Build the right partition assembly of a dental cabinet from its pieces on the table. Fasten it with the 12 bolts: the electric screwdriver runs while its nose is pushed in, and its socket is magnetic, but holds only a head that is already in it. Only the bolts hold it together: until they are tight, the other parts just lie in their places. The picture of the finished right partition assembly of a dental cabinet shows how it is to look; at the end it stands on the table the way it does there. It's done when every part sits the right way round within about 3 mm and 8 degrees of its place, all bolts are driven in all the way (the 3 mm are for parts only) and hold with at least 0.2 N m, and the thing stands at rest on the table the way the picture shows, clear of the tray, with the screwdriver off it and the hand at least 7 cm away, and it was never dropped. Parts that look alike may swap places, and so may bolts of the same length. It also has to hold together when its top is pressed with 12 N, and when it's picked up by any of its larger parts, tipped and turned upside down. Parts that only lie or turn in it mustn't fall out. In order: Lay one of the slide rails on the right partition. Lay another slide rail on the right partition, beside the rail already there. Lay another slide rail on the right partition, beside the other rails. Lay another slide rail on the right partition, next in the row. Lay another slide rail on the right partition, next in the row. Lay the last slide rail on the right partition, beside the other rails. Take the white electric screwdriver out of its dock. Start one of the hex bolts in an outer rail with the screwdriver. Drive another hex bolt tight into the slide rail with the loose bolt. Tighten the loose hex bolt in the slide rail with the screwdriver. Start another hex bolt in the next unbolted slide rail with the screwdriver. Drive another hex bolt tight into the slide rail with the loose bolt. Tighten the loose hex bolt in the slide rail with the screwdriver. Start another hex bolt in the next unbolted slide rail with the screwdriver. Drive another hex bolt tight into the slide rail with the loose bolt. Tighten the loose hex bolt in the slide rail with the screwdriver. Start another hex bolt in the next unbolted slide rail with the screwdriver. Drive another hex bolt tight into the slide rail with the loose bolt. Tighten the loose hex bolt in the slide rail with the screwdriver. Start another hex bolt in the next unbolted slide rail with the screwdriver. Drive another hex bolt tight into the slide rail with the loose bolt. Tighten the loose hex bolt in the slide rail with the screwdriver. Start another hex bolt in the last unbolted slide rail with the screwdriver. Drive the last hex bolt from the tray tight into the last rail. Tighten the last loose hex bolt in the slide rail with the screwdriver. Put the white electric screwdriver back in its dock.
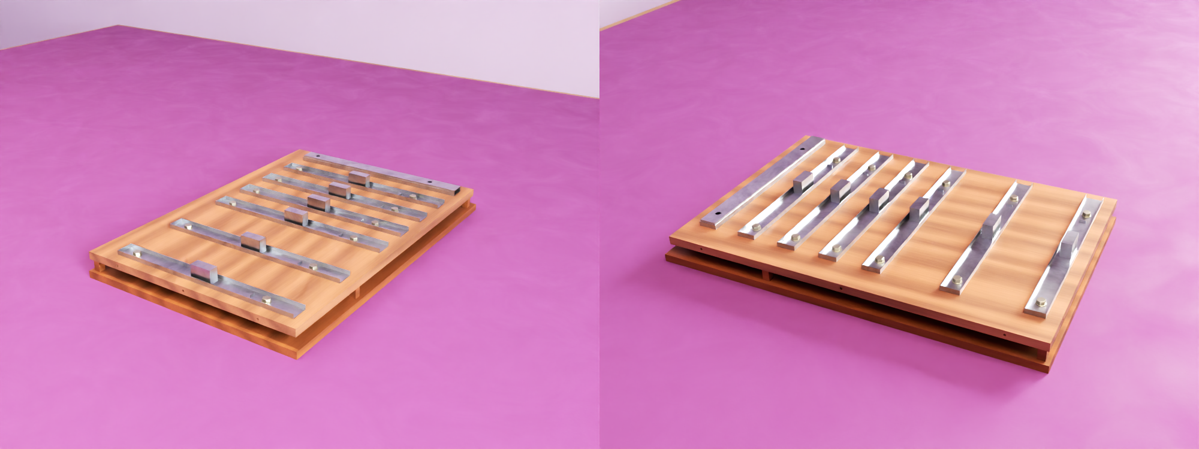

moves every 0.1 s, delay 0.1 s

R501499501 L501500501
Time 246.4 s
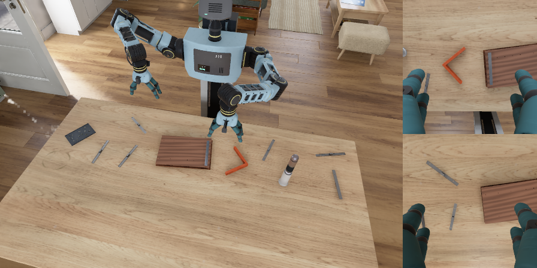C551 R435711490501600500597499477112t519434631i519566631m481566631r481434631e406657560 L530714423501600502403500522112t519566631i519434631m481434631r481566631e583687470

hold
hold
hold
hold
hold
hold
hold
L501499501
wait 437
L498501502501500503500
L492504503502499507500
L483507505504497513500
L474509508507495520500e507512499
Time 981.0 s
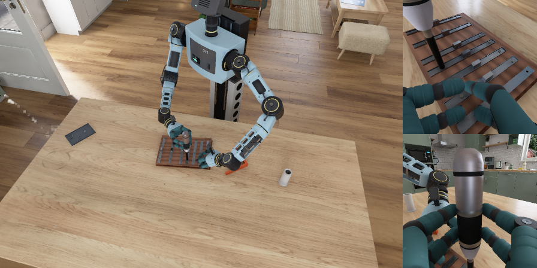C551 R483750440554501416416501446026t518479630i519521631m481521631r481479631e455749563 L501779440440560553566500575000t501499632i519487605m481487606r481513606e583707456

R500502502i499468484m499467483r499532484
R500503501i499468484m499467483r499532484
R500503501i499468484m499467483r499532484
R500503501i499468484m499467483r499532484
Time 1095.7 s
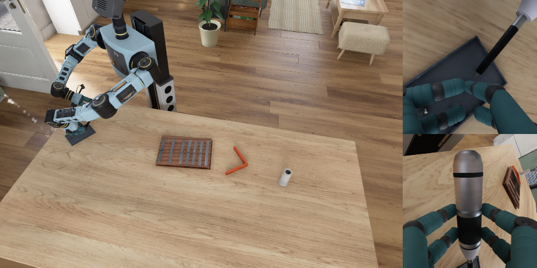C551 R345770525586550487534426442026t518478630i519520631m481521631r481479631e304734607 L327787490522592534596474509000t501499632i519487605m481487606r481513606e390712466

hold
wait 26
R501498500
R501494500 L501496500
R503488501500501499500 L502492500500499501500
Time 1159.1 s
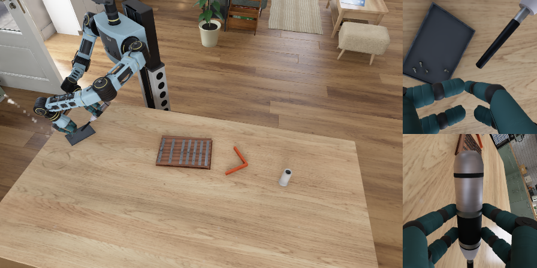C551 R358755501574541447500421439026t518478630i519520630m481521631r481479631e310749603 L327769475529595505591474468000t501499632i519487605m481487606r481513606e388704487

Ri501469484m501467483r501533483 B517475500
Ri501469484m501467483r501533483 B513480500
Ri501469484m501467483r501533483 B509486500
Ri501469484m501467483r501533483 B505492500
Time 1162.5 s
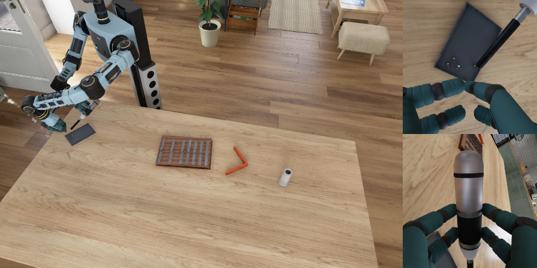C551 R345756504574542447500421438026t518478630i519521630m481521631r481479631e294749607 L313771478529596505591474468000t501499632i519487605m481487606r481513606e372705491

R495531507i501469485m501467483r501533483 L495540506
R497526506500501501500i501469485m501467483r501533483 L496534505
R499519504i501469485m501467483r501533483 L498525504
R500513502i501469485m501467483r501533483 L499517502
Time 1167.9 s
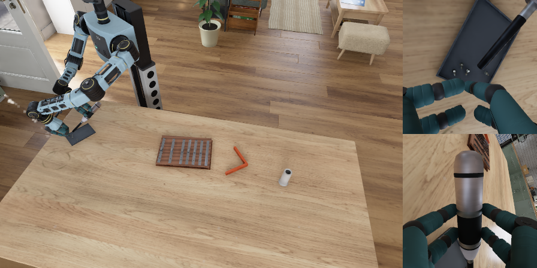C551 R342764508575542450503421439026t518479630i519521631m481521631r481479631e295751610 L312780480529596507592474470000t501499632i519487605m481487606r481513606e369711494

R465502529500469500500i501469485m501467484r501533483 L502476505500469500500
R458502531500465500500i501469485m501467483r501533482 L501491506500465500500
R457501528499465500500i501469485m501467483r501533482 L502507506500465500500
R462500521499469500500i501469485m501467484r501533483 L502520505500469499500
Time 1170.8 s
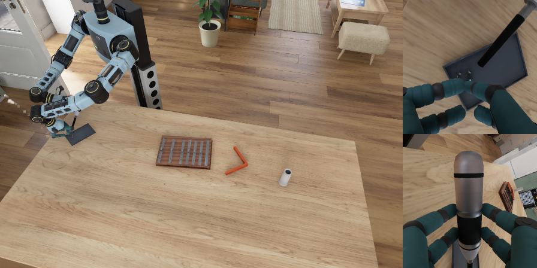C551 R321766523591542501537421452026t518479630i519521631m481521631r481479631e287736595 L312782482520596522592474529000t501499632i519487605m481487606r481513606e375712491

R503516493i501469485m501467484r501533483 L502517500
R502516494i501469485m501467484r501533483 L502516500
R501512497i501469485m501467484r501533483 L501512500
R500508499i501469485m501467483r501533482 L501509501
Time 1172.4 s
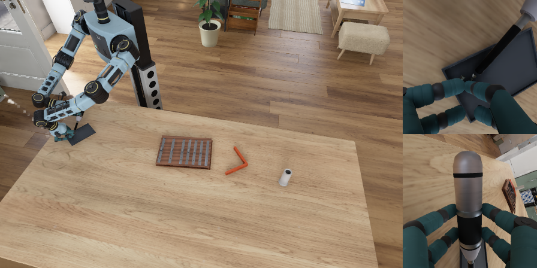C551 R322774520591541501536420452026t518478630i519520631m481521631r481479631e291735590 L312789482520595522592474530000t501499632i519487605m481487606r481513606e372716494

Ri501469485m501467483r501533483 L501505501
Ri501469485m501467483r501533483
Ri501469485m501467483r501533483 Lt500501500
Ri501469485m501467483r501533483
Ri501469485m501467483r501533483
Ri501469485m501467483r501533483
Ri501469485m501467483r501532483
Ri501469485m501467483r501532483
R500500500i501469485m501467483r501532483
R499500499i501469485m501467483r501532483
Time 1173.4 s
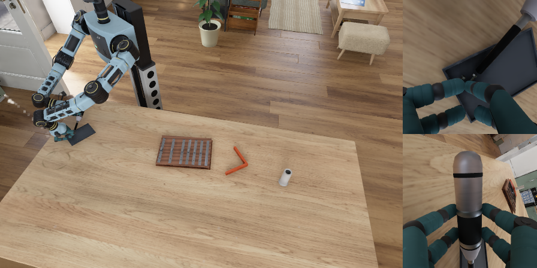C551 R322774520591541501536420452026t518478630i519520631m481521631r481479630e291735590 L312789482520595522592474530000t501500632i519487605m481487606r481513606e372716494

Ri501469485m501467483r501532483
Ri501469485m501467483r501532483
Ri501469485m501467483
Ri501469485m501467483
Ri501469485m501467483
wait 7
R500500499r501532484
R499500498
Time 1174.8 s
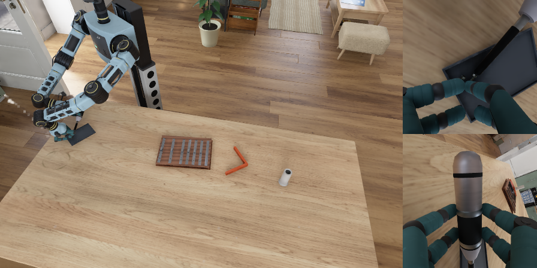C551 R321774520591541501536420452026t518479630i519520631m481521631r481479630e291734590 L312789482520595522592474530000t501500632i519487605m481487606r481513606e372716494

R499500498
R499500498
R500500498
R500499498 Lt500500501
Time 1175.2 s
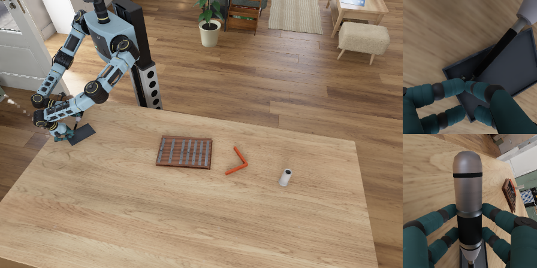C551 R321775519591541501536420452026t518478630i519520631m481521631r481479630e292733588 L312789482520595522592474530000t501500632i519487605m481487606r481513606e372716494

R500499498
R499500498i500469484
R499500498
R499500498 Lt501499499
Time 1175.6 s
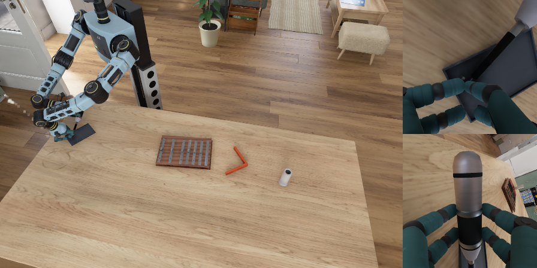C551 R321775518591541501536420452026t518478630i519520631m481521631r481479630e293732586 L312789482520595522592474530000t501499633i519487605m481487606r481513606e372716494

hold
R500499500
R501497501 Lt501501501
R501495503 L500502501
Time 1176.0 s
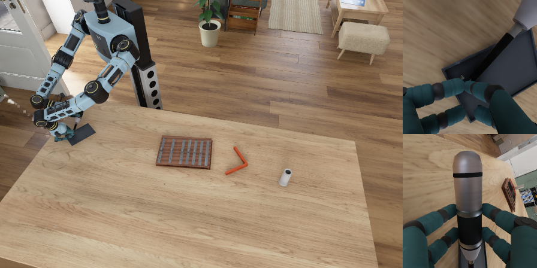C551 R321775517591541501536420452026t518478630i519520631m481521631r481479630e293730585 L312789482520595522592474530000t501499632i519487605m481487606r481513606e372716494

R501493504 L500495500500500500500t500501501
R501491505 L500492500
R501488506 L501491501
R502488507
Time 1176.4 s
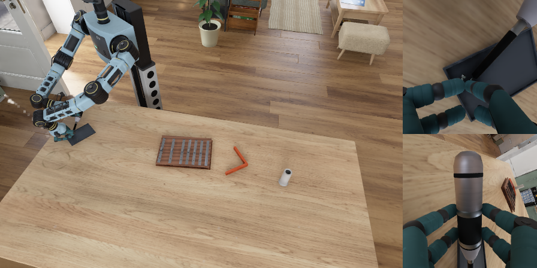C551 R321773518591541501536421451026t518479630i519521631m481521631r481479631e292733588 L312788481520595522592474530000t501500633i519487605m481487606r481513606e372715494

R502491506 L501496502
Lt500499499
hold
hold
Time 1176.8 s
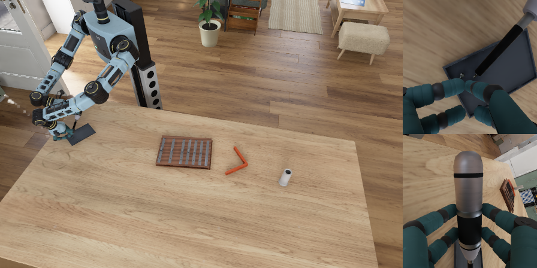C551 R321770519591542501537421451026t518479630i519521631m481521631r481479631e290734591 L312787481520595522592474530000t501500633i519487605m481487606r481513606e373715493

hold
hold
hold
hold
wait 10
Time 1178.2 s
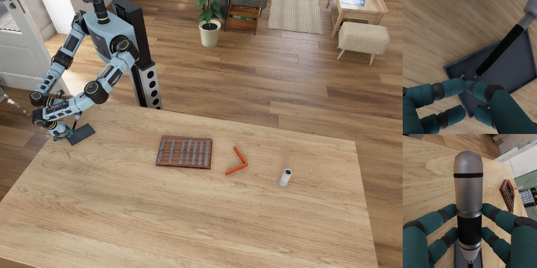C551 R321770519591541501536421451026t518479630i519521631m481521631r481479631e290734591 L312787481520595522592474530000t501499632i519487605m481487606r481513606e373715493

hold
hold
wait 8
Ri500468484
hold
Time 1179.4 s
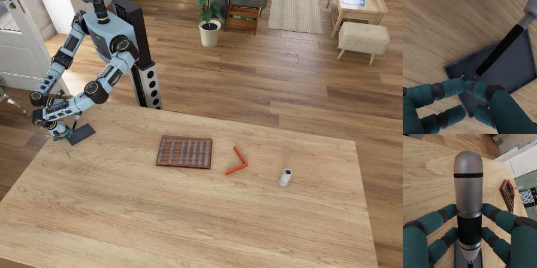C551 R321770519591541501536421451026t518479630i519521631m481521631r481479631e290734591 L312787481520595522592474530000t501499632i519487605m481487606r481513606e373715493

hold
hold
hold
hold
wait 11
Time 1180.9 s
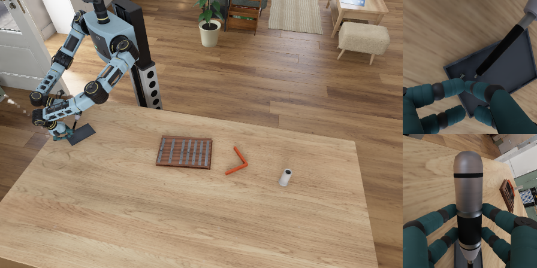C551 R321770519591541501536421451026t518479630i519520631m481521631r481479631e290734591 L312787481520595522592474530000t501499632i519487605m481487606r481513606e373715493

hold
hold
hold
hold
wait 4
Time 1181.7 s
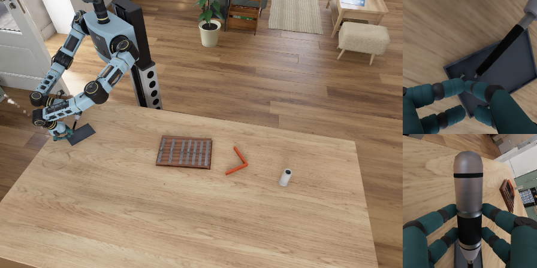C551 R321770519591541501536421451026t518479630i519520631m481521631r481479631e290734591 L312787481520595522592474530000t501499632i519487605m481487606r481513606e373715493

hold
Ri500468483
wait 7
R500495501 L501495501
R500490501 L502489501
R502481501501501499500r500532485 L505478502501498502500e512489489
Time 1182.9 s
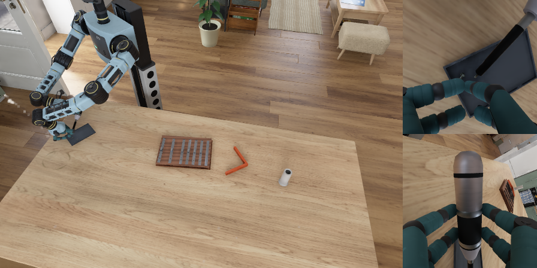C551 R321770519591541501536421451026t518479630i519520631m481521631r481479631e290734591 L312786481520595522592474530000t501499632i519487605m481487606r481513606e373715493

R506472500503503498500 L511466504502494504500
R511460498506505496500e494498503 L520455505503490506500
R516451495509506494500 L529447507504487508500
R521446494511507492500r499532484 L539445508505485510500
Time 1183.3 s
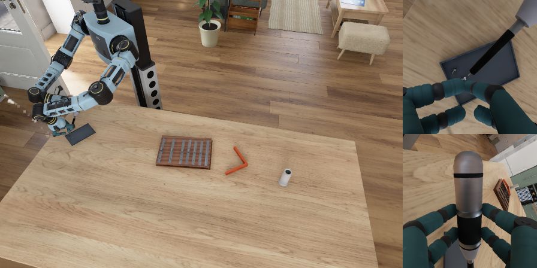C551 R323760518592539499533422446026t518478630i519520631m481521631r481479631e289735592 L315775482513596525591478536000t501499632i519487605m481487606r481513606e381711487

R525444493512508491500 L547447510506484511500
R528445493513509490500 L553453511506484511500
R531446492514510490500 L558460513507483510500
R534449491515510489500 L562469514507483511500
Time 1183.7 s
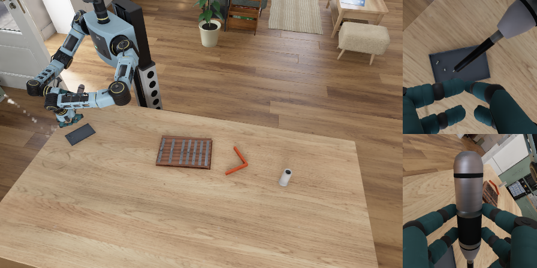C551 R332742515595531495520429433026t518478630i519520631m481521631r481479631e289734592 L330758485495595530585488551000t501499632i519487605m481487606r481513606e406706481

R538452490515511488500e508502494 L566477516507482511500
R543458488517512487500 L568485516507482511500
R547464486518513486500 L570492517507482511500
R551473483520515485500m499468484 L570501517507482511500
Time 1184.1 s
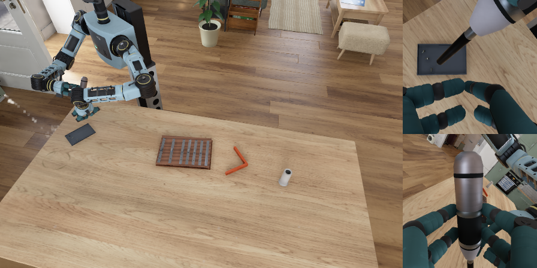C551 R345727510597520488502441419026t518478630i519520631m481521631r481479631e291735591 L351751489476591533574495567000t501499632i519487605m481487606r481513606e437699487

R553484480522516484500m499468484r499532484 L569508516506482512500e568461565
R552500479524517483500m499468484r499532484 L566518515506482512500
R548517478525518482500r499532484 L563525515506481512500
R540532478524518483500r499532484 L558535514507481512500
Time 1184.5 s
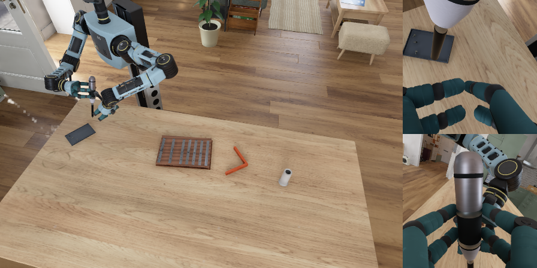C551 R362722502596508474478466409026t518478630i519520631m481521631r481479631e299739589 L373754493457584533560499580000t501499632i519487605m481487606r481513606e461686507

R530543479522517484500r499532484 L552542513506481512500
R520543483518514487500i499468483m499468484r499532484e521515509 L541544510505484511500
R511539487514510491500i499468483m499468484r499532484e510508506 L530540508504487508500
R505527493508507495500i499468483r499532484 L518527505502491505500
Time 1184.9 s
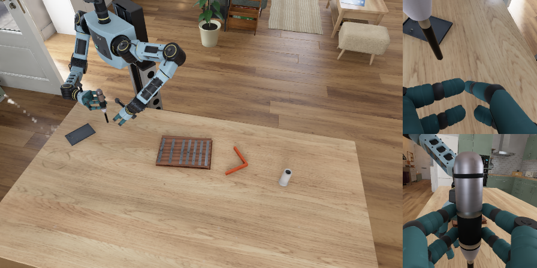C551 R371735495591500458459494409026t518478630i519520631m481521631r481479631e309746592 L389768497439574528542500591000t501499632i519487605m481487606r481513606e470682523

Ri499468483m499468484r499532484 L509514503
Ri499468483m499468484r499532484
Ri499468483m499468484r499532484
R500500501500500500500i499468483m499468484r499532484
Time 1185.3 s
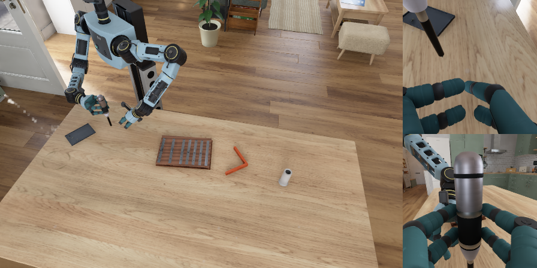C551 R372740493589499454454500411026t518478630i519520631m481521631r481479631e310747593 L392773497435572525536500593000t501499632i519487605m481487606r481513606e471683525

Ri499468483m499468484r499532484
Ri499468483m499468484r499532484
Ri499468483m499468484r499532484
Ri499468483m499468484r499532484
